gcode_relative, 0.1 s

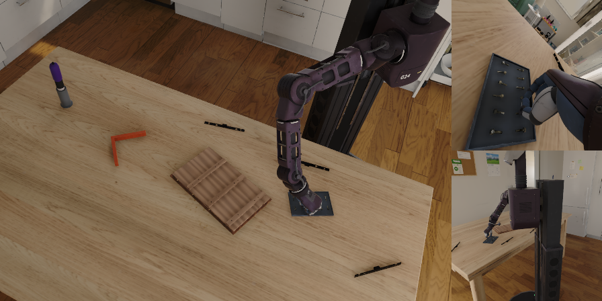R 306 -460 9, 0 1 -100, 77 64 0, 0, tips 15 34 90, 16 44 92, 5 38 53, -8 36 47, -18 35 43. Base. Camera 786 -1073 1208, -54 30 -79, 42 91 6

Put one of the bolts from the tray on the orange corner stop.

G4 P0
